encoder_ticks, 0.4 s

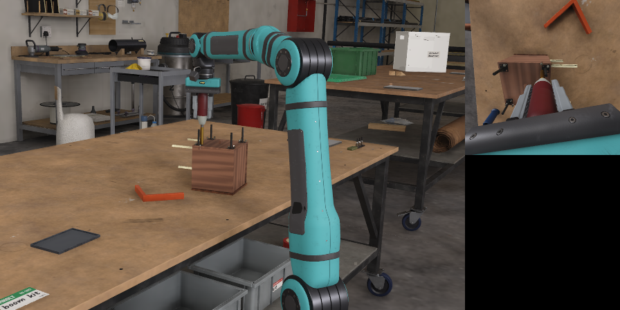R joints 29 6 88 0 87 34, 633 -319 256, 0 0 -100, 89 45 0, 35. Base. Camera -501 1337 555, 51 -83 -21, -85 -53 3
2380,2112,3044,2050,3037,2435,35,0,0,2048

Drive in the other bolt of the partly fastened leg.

2379,2072,3088,2046,2963,2440,0,0,0,2048
